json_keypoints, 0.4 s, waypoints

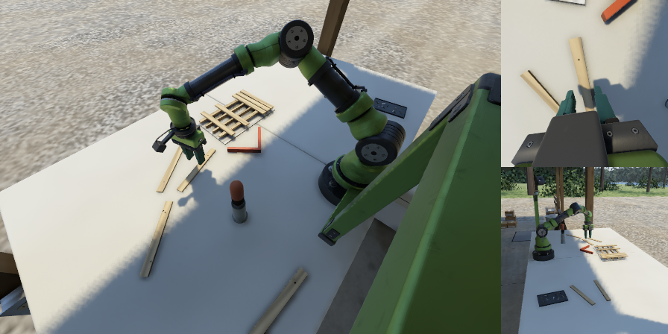R 434 279 817, 1 0 -100, -96 -26 -1, 38. Camera 29 445 1297, 40 -44 -80, -74 -67 0
{"arm": {"points": [433.1, 279.6, 937.2, 461.7, 287.1, 817.4, 406.3, 271.9, 817.0]}}

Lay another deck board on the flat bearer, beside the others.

{"arm": {"points": [431.6, 288.0, 895.6, 464.0, 296.7, 775.8, 400.7, 278.8, 775.4]}}
